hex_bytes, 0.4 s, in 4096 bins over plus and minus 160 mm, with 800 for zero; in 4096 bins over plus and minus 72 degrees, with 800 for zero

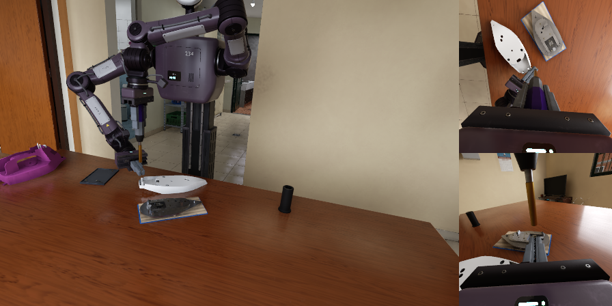R -292 392 861, 61 18 -77, -78 0 -62, 2. L -290 215 856, 0 100 0, -28 0 -96, 29. Base. Camera 493, 3 32 95, 100 -8 0

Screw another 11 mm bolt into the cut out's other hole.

800800800800800800F3B800800800800800800FF9800800800
